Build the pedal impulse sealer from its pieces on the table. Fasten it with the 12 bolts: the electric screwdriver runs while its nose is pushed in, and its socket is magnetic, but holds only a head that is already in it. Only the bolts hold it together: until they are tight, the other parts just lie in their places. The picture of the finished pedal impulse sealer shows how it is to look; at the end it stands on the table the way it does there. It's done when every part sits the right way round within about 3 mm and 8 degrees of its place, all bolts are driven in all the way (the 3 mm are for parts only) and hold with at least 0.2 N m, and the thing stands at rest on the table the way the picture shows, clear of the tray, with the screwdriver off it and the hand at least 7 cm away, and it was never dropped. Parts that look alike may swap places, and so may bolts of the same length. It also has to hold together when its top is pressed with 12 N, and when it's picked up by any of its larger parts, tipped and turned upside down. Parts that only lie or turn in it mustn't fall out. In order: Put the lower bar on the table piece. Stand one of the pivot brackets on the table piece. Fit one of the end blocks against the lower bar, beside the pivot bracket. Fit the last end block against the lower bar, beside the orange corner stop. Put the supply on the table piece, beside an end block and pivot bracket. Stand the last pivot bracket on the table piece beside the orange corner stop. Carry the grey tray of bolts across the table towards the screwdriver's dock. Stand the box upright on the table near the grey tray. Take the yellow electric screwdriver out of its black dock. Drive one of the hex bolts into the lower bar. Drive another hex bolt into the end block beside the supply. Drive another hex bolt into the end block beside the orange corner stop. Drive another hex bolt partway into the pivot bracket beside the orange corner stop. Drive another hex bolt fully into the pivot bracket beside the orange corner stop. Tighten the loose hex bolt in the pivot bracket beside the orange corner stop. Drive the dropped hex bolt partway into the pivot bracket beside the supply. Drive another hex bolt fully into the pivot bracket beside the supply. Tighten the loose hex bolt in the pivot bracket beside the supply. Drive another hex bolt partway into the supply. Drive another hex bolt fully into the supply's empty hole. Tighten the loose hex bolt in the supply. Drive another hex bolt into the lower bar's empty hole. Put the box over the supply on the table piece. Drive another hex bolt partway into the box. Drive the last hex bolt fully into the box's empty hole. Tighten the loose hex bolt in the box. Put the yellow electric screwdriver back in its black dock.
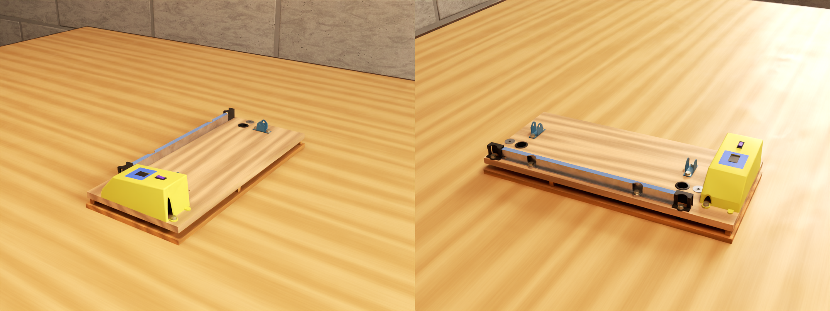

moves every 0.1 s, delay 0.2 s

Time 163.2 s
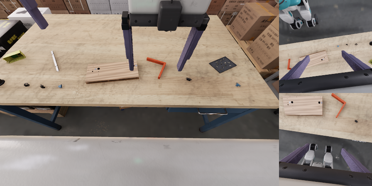C559 R513558307500600499600500498128e582521300 L421539326498600500400498502128e388484259

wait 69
R500499500 L500499500
R500493500 L500493500e500493500
R500485500e500484500 L500485500e500484500
R500478500e500478500 L500478500e500477500
R500475500e500474500 L500474500e500474500
R500473500e500472500 L500473500e499472500
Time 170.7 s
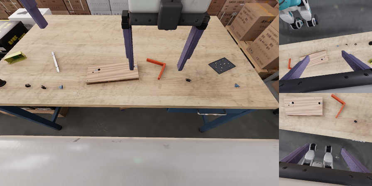C559 R513557307500600499600500498128e582521300 L421538326498600500400498502128e388484259

R500475500e500474501 L500475500e498473501
R500479500 L500479500e497477501
R500486500 L500487500e497483501
L500495500
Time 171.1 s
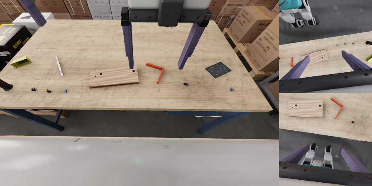C559 R513556307500600499600500498128e582520300 L421537326498600500400498502128e389483259

hold
hold
hold
hold
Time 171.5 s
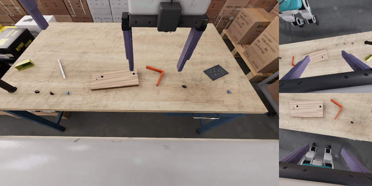C559 R513558307500600499600500498128e583521300 L421539326498600500400498502128e388484259

hold
B501500501
R499500500 L498500500 B507500505
R496500501500499500500 L495500497500499500500 B520500512
R493501503500498500500 L491501495500497500500 B534501520
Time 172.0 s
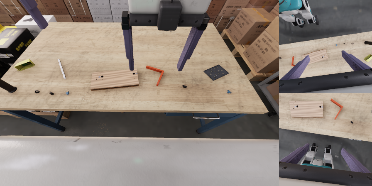C559 R513558307500600499600500498128e583521300 L421538326498600500400498502128e388484259

R490501504499497500500 L489502495499497500500 B546501528
R490501503499496500500 L488502494499497500500 B554501533
R492500501500497500500 L490501493500497500500 B558502536
R494500500 L494500494 B558502536
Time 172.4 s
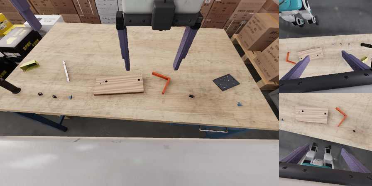C559 R510557307499600499600501501128e581520297 L417538323498600500400498499128e386485255

R496500500500499500500 L496500497 B555502535
R500500500 L500500499 B549502531
R503500499500501500500 L503499502 B540501525
R506499498500502500500 L507499505500502500500 B528500517
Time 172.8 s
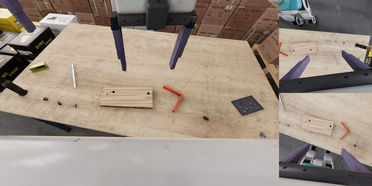C559 R508558307500600498600500504128e578520297 L415539321498600500400498497128e384486252

R509499497501503500500 L510499506500503500500 B513500509
R511499497501503500500 L512498507500503500500
R509499497500503500500 L511498506501503500500
R506499498500502500500 L508499505501502500500
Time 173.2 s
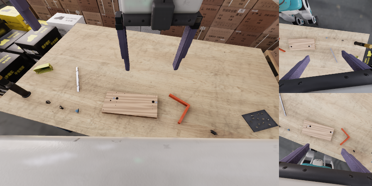C559 R511558307500600499600500500128e580520300 L418539323498600499400498500128e386485255

R504500500500501500500 L504501504500501500500
L501501502
R500500500
hold
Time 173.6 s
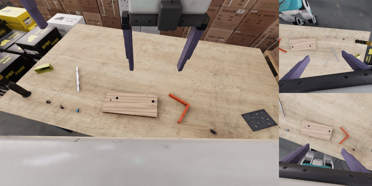C559 R513558307500600499600500498128e583521300 L421539326498600500400498502128e388484259

hold
hold
hold
hold
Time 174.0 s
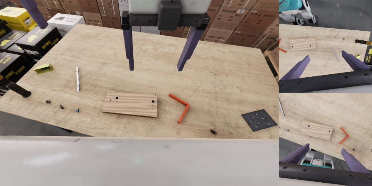C559 R513558307500600499600500498128e583521300 L421538326498600500400498502128e388484259

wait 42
L500502500
L500508500
L500516500
L500528500
L499537500
L499540500
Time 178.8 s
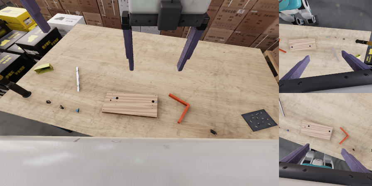C559 R513558307500600499600500498128e582521300 L421542326498600500400498502128e387485259

L500537500
L501528500
L500518500
L500509500
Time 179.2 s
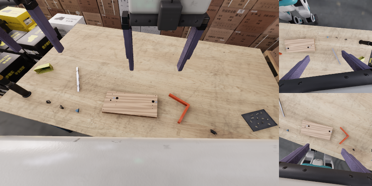C559 R513558307500600499600500498128e583521300 L421559326498600500400498502128e384490260

hold
L500499500
hold
hold
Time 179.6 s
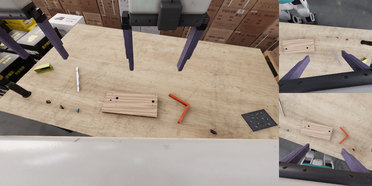C559 R513558307500600499600500498128e583521300 L421564326498600500400498502128e383491261

hold
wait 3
L498500500
L496498499501499500500
L493497498501498499500
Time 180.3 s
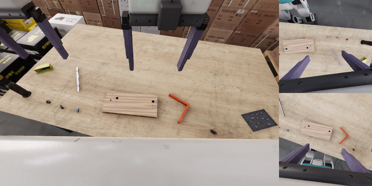C559 R513558307500600499600500498128e582521300 L421564326498600500400498502128e383491261

L490496497501497499500
L487496497501496499500e494500488
L486495496502496498500
L484494494502496498500e491503483
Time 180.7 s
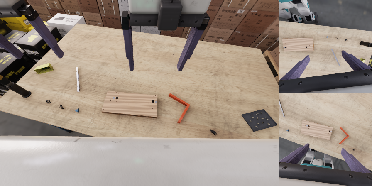C559 R513558307500600499600500498128e583521300 L417562325499600502400499499128e381492258

L482495493502495497500e491503481
L483496492502495496500
L483496491502495496500e489508479
L483497491502494495500e490509478
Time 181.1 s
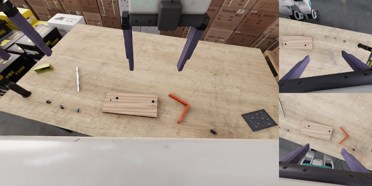C559 R513558307500600499600500498128e583521300 L410560322503600505400504491128e377494250

L486499491503495494500e489513478
L488501491503496493500e488517479
L492503491502496492500e489519481
L496505491502497491500e490522483
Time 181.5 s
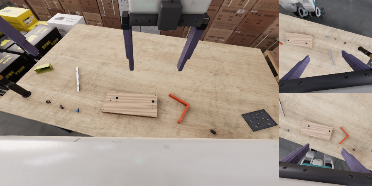C559 R513558307499600499600500498128e583521300 L403559318512599510402513484128e372499240

L501506493503499491500
L505507495503500490500e491527489
L510508496502501490500
L517507498502503490500
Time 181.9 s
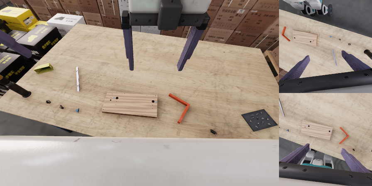C559 R513557307500600499600500498128e583521300 L402561315526595515406528482128e366510233

L522507500502505489500e495530503
L524506502502506490500e497531507
L524508503501506492500
L522512503499505494500e500527515
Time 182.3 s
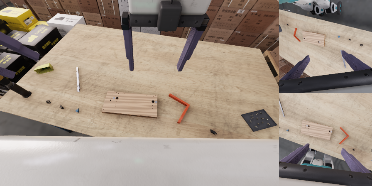C559 R513558307500600499600500498128e583521300 L410565314542589517411544488128e364523231

L518515505497503497500e502516516
L516517506496502500500e503514520
L515519506495503502500e504514523
L514517507496503504500e505510524
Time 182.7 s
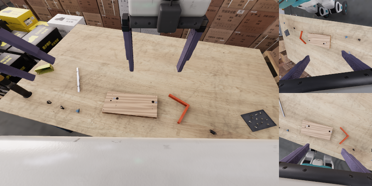C559 R513559307500600499600500498128e583521300 L419571316549586512414550493128e364535238

L514514507496503505500e506506524
L514512506496503506500e507502525
L513511507497504508500e507499525
L511509507498504509500e508496524
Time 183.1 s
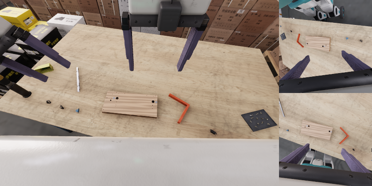C559 R513558307500600499600500498128e583521300 L425578319544590503411544494128e366540249

L509506507499503509500e508493522
L506505507499503510500e508490520
L504503507500503510500e509490520
L502502507500502510500e508487517
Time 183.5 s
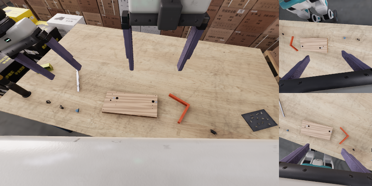C559 R513557307500600499600500498128e582520300 L430581322531595498405531498128e370537260

L499501507500502510500e508487515
L498499507501502510500e508487513
L497498506501501509500
L496497505501501509500e506488509
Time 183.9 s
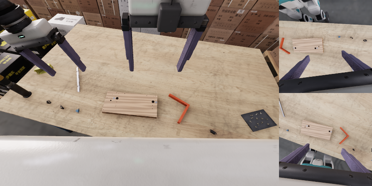C559 R513558307500600499600500498128e583521300 L431582326516599497401516501128e374533268

L496497505501500508500
L497498504501500506500e505489505
L496498504501500505500
L497497504501500504500
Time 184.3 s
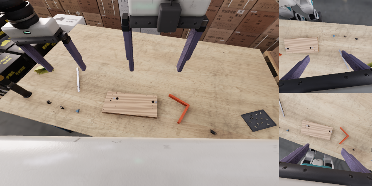C559 R513558307500600499600500498128e583521300 L429581328503600498400503502128e377528272

L499498502501500502500
L499500500
hold
hold
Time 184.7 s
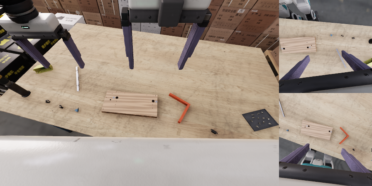C559 R513556307500600499600500498128e582520300 L428578329498600500400498502128e378524274

hold
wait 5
L499501501500502500500
L498503502500507500500
L497506503500514500500
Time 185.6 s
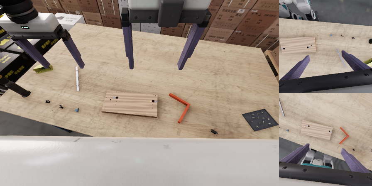C559 R513556307500600499600500498128e582520300 L428578329498600500400498503128e378524273

L495511506500523500500
L492515509500529501475
L491518510500531501500
L491518510501529500460
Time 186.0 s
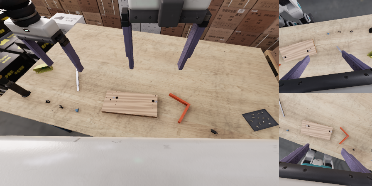C559 R513556307500600499600500498128e582520300 L426582331498600500405498530128e378525274

L492516509501524500460
L493513507500519500460
L494511506500515500460e500500501
Re500500500 L494511506501515500460
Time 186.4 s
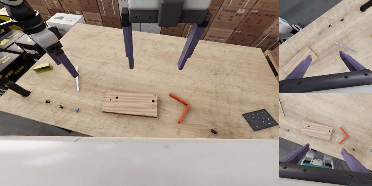C559 R513556307500600499600500498128e582520300 L423590335498600501424498565101e378529274

L493515508501519500464e500503501
Re499502500 L489520510500524500500
L487524514501529500500e502505503
L486530514500533501500
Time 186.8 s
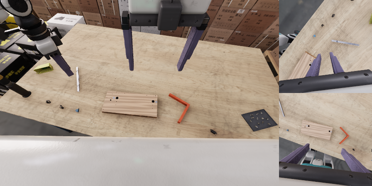C559 R513558307500600499600500498128e583521300 L419597338499600502445498584035e378532275

L485528517501535500500
L484530516501535500500
L484529516501535500500
L485529516501536501500
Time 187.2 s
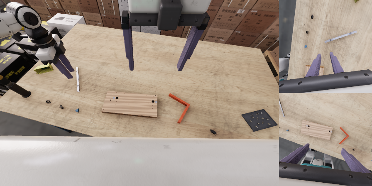C559 R513557307500600499600500498128e582521300 L413610345500600502493498600035e380535277

L486528515501536501500
L486527514501536500500
L487526513501535500500e510509510
L488523512501535501500
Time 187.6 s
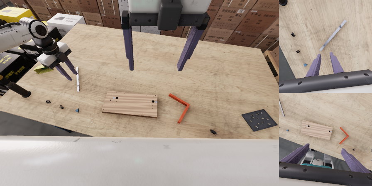C559 R513557307500600499600500498128e582521300 L406622351501600502546498589035e384541281

L490520512501535500500
L492519510500532500500
L494518507500526501500
L496515505501518501500
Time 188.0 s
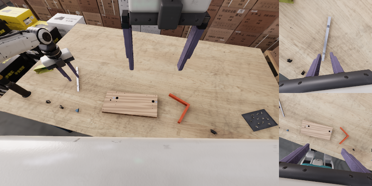C559 R513557307500600499600500498128e582520300 L401632357502600501585497553035e389545285

L498511502501509500500
L499507501501503500500
L500504500500501500500
L500501500
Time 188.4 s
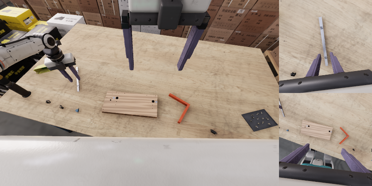C559 R513557307500600499600500498128e582520300 L399638358502600501595498532035e393549287

hold
hold
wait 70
L500502500
L499505500
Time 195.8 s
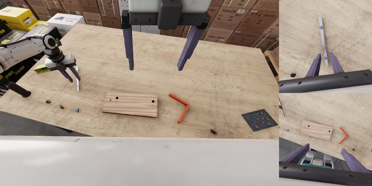C559 R513557307500600499600500498128e582520300 L399639358502600501595498532035e393550287

L499509499
L500514499500501500500
L500517499
L500516499
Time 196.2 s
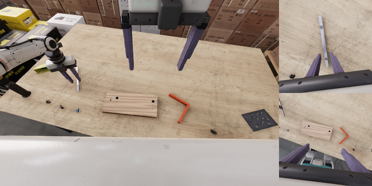C559 R513557307500600499600500498128e582520300 L399642358502600501595498532035e394551288

L500511500
L500507500
L500503501
hold
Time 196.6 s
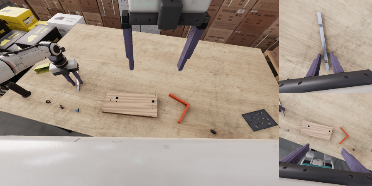C559 R513557307500600499600500498128e582520300 L399648358502600500595498531035e396554288

hold
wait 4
L500501500501500500496
L500500500
hold
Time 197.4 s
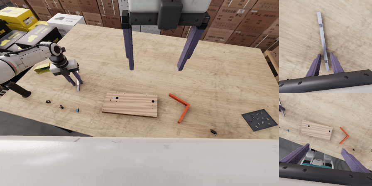C559 R513557307500600499600500498128e582521300 L399648358502600500595498531035e397554289

hold
L500500501500500500496
hold
L500500500500500500496
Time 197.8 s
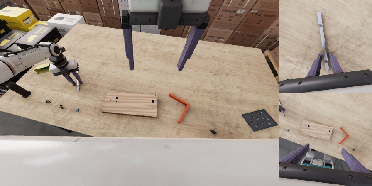C559 R513557307500600499600500498128e582520300 L399648358502600501595498531031e396554288

L500500500
L500500500500500500496
hold
L500500500500500500496
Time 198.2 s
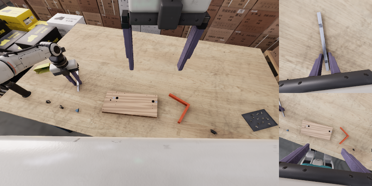C559 R513557307500600499600500498128e582520300 L399648358502600501595498531023e396554288

hold
L500500500500500500496
hold
L500500500500500500497
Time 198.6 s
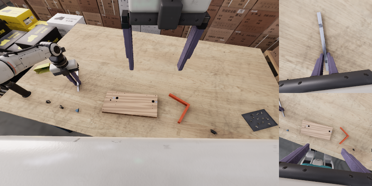C559 R513557307500600499600500498128e582520300 L399648358502600501595498531015e396554288

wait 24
R500496500 L500496500
R499494500500501501497e503492497 L500491500
R496499501502503505500e510491494 L502484499499497499500e493489499
R493508502504505508460e518494493 L506479497498493498500
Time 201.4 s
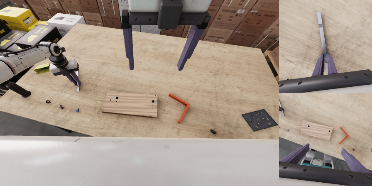C559 R513556307500600499600500498128e582520300 L399647358502600501595498531012e396554288

R489518502505507511460e523497492 L515476495497485496500
R487526502505507513460e523506492 L524478491495476493500
R490524502504505510460 L532482488493470492500
R492518501502504507460 L539486486491468492500
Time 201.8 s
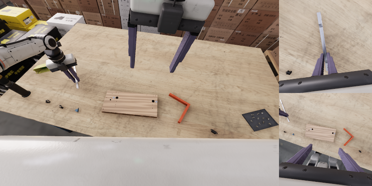C559 R510559307489599504599512491094e589517297 L402638357505600499590496543012e393548287

R493516501501503506467 L543492484490467493500
R493517501502503506500 L546496483489467493500
R491523502503505508500 L549497482488468493500e501501501
R489531503503506511500 L550495482487469494500
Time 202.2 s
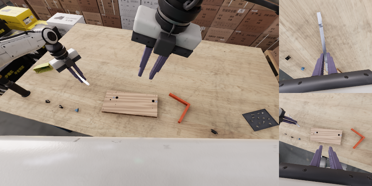C559 R506568308477597510596525485022e594522296 L419631351519598493559495580012e391547286

R486540503503506513500 L550492481486470495500
R483545502503507515500 L550491480485471495500
R482546502503508517500 L549489481484471496500
R482545504504509519500 L549487482482472497500e506500505
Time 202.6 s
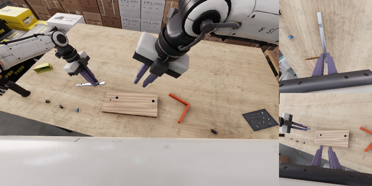C559 R501582309463592517589540478022e600533294 L441629343532594487515509598012e391548286

R481541504503508518500 L549486482481472497500
R482536504502506516500 L548486482480472497500
R484528505502505511500 L545488483478472497500e508502505
R487519505501503506500 L543489484477473498500
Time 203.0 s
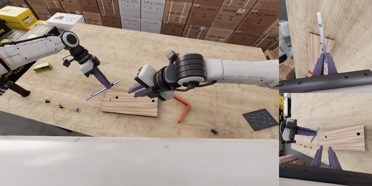C559 R493601310443578526572562470022e605553287 L463623334544588479473534590012e393548288

R492511504501501503500 L537490487478474499500
R497506503 L531492489479477499500
L522494492483483499500
R499500500 L513496496489489500500
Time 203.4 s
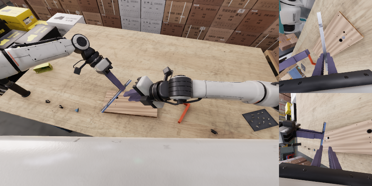C559 R488611312436571530563571469022e604563283 L481619328556578473443560556012e397550290

L506497498495495500500
R500500500
hold
hold
